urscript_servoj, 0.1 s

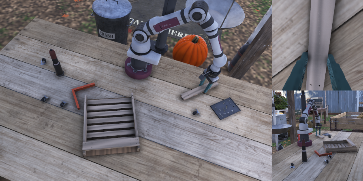R joints -89 44 102 -10 39 -58, 6 410 25, -1 0 -100, -69 -73 0, 37. Camera 806 200 986, -54 -13 -83, -33 94 7
servoj([-1.5498, 0.7684, 1.7887, -0.1677, 0.6816, -1.0158])
rq_move(137)

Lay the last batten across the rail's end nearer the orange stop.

servoj([-1.5108, 0.7187, 1.8346, -0.1676, 0.7215, -0.9524])
rq_move(169)
